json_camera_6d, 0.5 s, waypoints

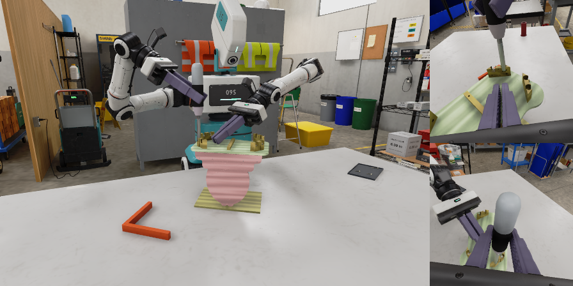R -42 -131 775, 81 58 -3, -23 27 -94, 32. L 7 -14 839, -70 61 -37, -60 -21 77, 4. Base. Camera 409, 0 -96 -27
{"right": {"position": [-0.042, -0.131, 0.775], "rotation": [0.539, -0.766, -0.351, -0.228, 0.269, -0.936], "gripper": 0.032}, "left": {"position": [0.007, -0.014, 0.839], "rotation": [-0.392, -0.762, -0.515, -0.599, -0.213, 0.772], "gripper": 0.004}, "base": [0.000, 0.000, 0.000]}

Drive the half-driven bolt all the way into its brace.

{"right": {"position": [-0.041, -0.149, 0.768], "rotation": [0.543, -0.761, -0.355, -0.228, 0.273, -0.935], "gripper": 0.000}, "left": {"position": [0.008, -0.007, 0.841], "rotation": [-0.403, -0.751, -0.523, -0.597, -0.217, 0.772], "gripper": 0.007}, "base": [0.000, 0.000, 0.000]}
